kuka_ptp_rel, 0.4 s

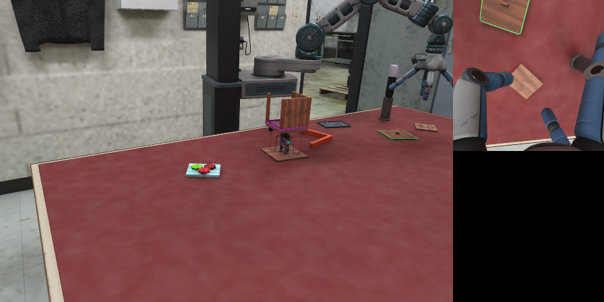R joints 39 -5 42 78 0 61 -82, 581 -359 903, 0 0 -100, 65 76 0, 72, tips 0 -46 158, 124 0 138, 0 45 158, -124 0 138. Torso joints 593. Base. Camera -605 -1431 1169, 29 89 -36, 95 -31 2

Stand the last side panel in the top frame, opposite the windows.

PTP_REL {A1 -0.82, A2 0.45, A3 10.38, A4 -9.28, A5 -0.10, A6 -1.00, A7 -1.73}
GRIP(71.8)
